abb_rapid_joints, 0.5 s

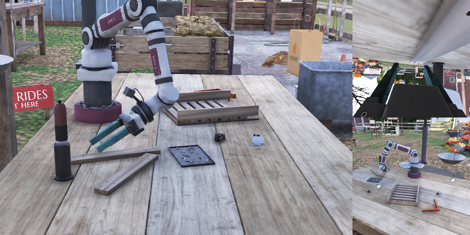R joints 50 60 102 -89 78 -41, 61 -391 36, -79 -37 -49, 42 -91 1, 58. Camera 271 -1607 475, 1 96 -28, 100 0 2
MoveAbsJ [49.9,60.3,101.6,-89.3,78.3,-41.0], vmax, fine, tool0;
g_MoveTo 58.2;

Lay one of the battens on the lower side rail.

MoveAbsJ [46.6,64.1,90.8,-83.9,83.9,-49.1], vmax, fine, tool0;
